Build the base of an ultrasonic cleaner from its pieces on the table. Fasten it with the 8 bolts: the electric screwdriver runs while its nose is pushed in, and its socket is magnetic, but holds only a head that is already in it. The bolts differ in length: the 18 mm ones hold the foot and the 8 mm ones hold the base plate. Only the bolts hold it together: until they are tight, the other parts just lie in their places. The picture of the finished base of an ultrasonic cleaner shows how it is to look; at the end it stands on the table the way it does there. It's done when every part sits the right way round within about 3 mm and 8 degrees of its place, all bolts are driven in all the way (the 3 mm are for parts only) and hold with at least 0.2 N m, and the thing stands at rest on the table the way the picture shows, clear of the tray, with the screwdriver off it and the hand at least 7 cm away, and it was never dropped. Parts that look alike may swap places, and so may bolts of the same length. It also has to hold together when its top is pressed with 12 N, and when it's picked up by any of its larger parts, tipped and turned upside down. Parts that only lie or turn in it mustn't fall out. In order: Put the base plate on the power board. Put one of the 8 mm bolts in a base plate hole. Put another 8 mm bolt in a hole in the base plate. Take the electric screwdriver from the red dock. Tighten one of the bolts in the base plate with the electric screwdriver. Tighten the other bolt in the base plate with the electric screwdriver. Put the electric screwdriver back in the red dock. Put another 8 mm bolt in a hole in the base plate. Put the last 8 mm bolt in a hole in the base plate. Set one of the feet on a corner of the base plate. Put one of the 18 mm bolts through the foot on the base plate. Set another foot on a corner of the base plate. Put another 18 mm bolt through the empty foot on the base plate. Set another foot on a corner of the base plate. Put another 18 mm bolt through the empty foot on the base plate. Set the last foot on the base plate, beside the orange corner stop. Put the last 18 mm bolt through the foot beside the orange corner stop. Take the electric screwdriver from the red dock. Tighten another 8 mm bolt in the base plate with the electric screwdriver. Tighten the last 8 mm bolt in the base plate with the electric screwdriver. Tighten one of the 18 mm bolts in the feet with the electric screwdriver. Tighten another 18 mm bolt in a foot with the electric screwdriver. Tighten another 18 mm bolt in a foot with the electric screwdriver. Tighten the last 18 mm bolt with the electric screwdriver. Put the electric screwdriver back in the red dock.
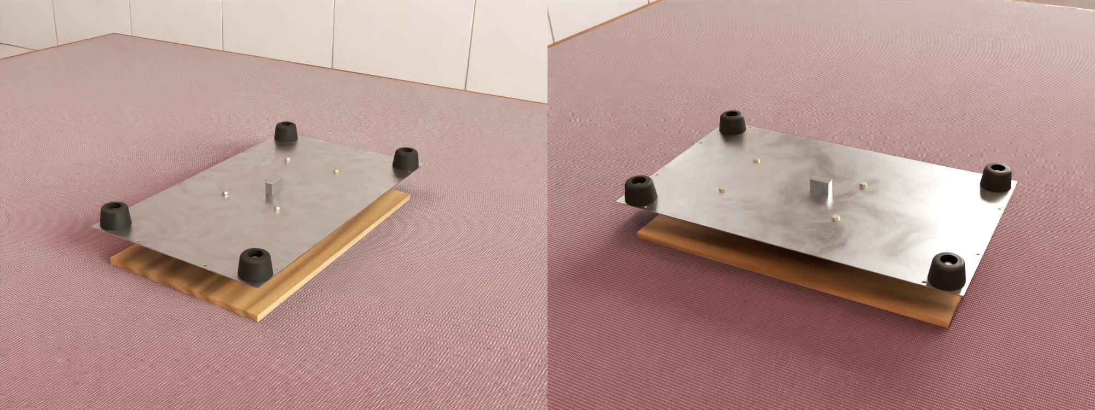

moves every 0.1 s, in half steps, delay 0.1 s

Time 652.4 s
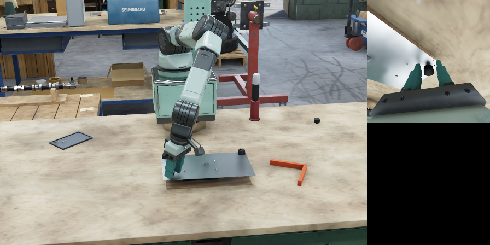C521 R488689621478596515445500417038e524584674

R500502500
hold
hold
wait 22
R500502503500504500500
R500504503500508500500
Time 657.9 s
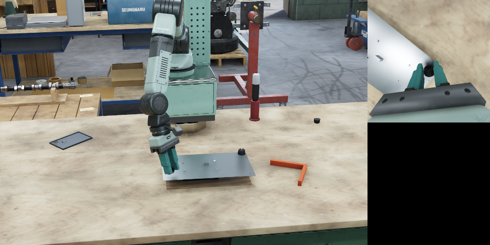C521 R488686620531592477440500420027e478563677

R498492497468500454500
R498494497465500454500
R499496496465500454500
R496498495465500454500
R496502495466500455500
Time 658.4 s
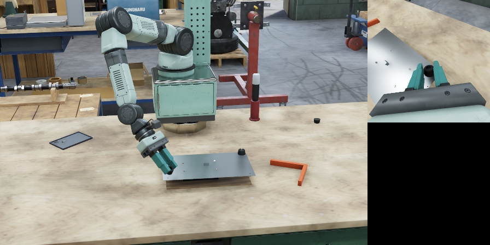C521 R488684619563561452440500420027e434581690

R495506494466500455500
R496506495469500456500
R496504498474500462500
R496504498478502471500
R497504500486500481500
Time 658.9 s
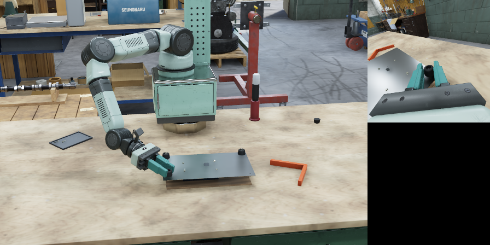C521 R486686618578521441439500420027e421608697

R497504500492500489500
R500502500496500495500
hold
hold
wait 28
R500504500
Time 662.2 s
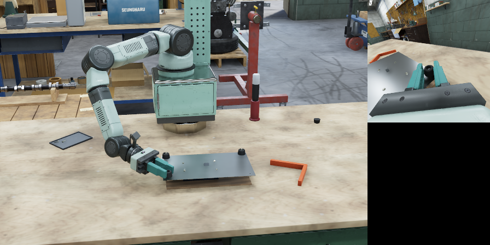C521 R486686618579514440439500420027e421612698

R498508501
R498508501
hold
R500502500
hold
hold
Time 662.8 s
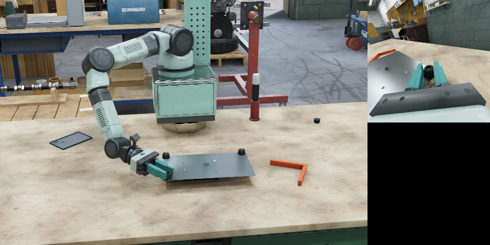C521 R486687618579514440439500420027e421613698

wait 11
R499502498
hold
hold
R500502500
hold
R500502500
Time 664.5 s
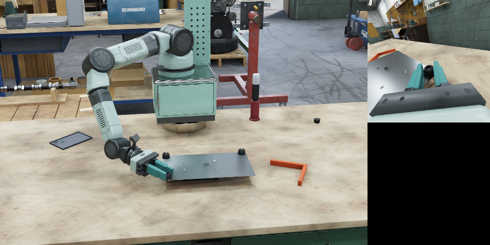C521 R486688618579514440439500420027e421614698

hold
R500502500
hold
hold
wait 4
Re507494490
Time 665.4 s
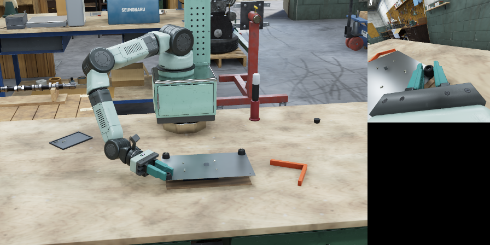C521 R486688618579514440440500420027e421614698

hold
hold
hold
hold
hold
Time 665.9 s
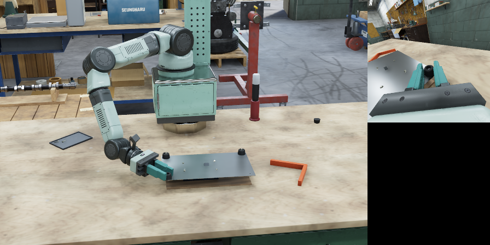C521 R486688618579514440440500420027e422613697

hold
hold
hold
hold
hold
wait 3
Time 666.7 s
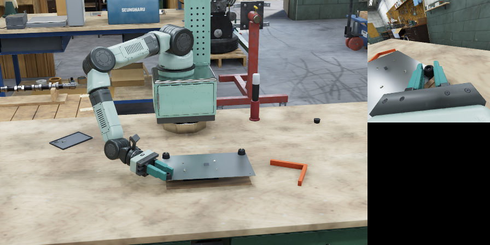C521 R486688618579514440440500420027e422613697

hold
hold
hold
hold
hold
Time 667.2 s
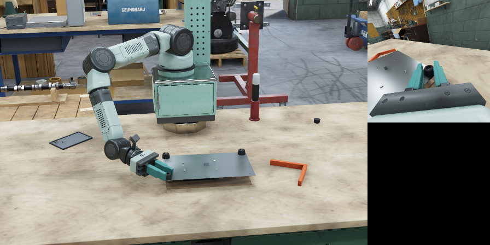C521 R486688618579514440440500420027e422613697

hold
hold
R500502500500500500515
hold
hold
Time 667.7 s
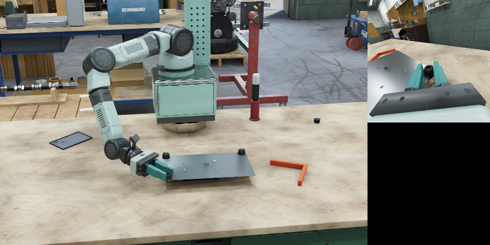C521 R486688618579514440440500420028e422613697

hold
hold
R500500500
hold
hold
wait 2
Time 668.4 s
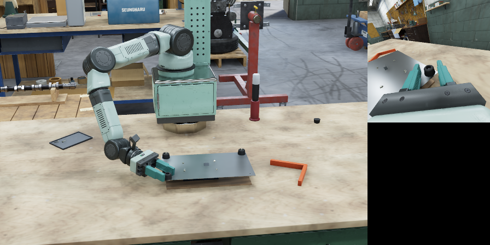C521 R486688618579514440440500420042e422613697

hold
hold
hold
hold
hold
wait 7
